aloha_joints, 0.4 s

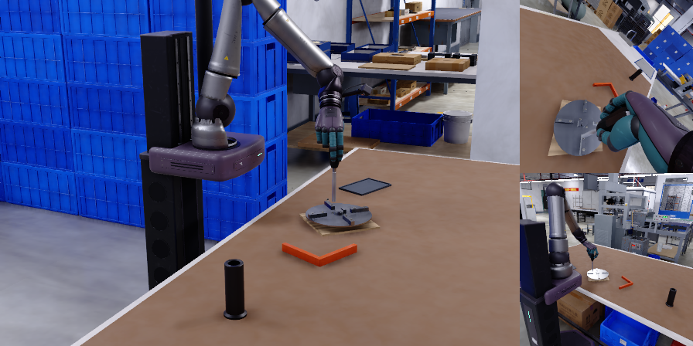R joints -47 15 -20 122 -43 56 126, 415 48 178, 5 -4 -100, 34 -94 5, 19, tips 16 31 123, 23 62 124, 7 67 124, -10 43 56, -22 42 50. Torso joints 635. Base. Camera 1046 -1686 682, -43 86 -29, 90 44 -1
[-0.813, 0.261, -0.356, 2.122, -0.751, 0.984, 2.196, 0.20, 0.016, 0.031, 0.123, 0.023, 0.062, 0.124, 0.007, 0.067, 0.124, -0.010, 0.043, 0.056, -0.022, 0.042, 0.050, 0.635, 0.000, 0.000, 0.000]

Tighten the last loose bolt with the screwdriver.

[-0.812, 0.252, -0.345, 1.997, -0.710, 1.088, 2.110, 0.04, 0.017, 0.057, 0.112, 0.022, 0.054, 0.121, 0.006, 0.050, 0.117, -0.010, 0.042, 0.056, -0.021, 0.042, 0.050, 0.635, 0.000, 0.000, 0.000]
